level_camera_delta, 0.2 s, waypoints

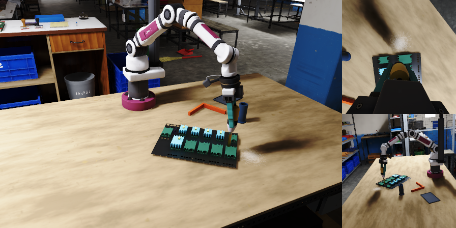R 238 491 876, 18 98 -8, -40 0 -92, 37. Camera 621, 1 47 88, 100 -2 0

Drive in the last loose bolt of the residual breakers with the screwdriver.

R501503501500500500464
